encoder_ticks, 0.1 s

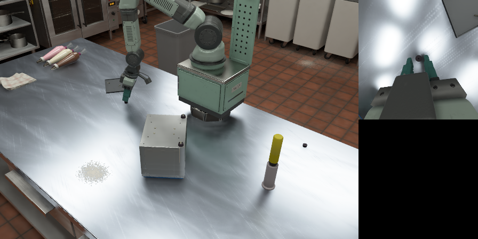R joints 57 52 1 132 3 -19 -3, 216 -353 36, 15 -22 -96, -83 -56 0, 31. Camera 1136 790 892, -62 -54 -57, -66 75 0
2696,2636,2059,3545,2077,1836,2012,31

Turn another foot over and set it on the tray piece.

2699,2650,2062,3571,2074,1756,2014,31
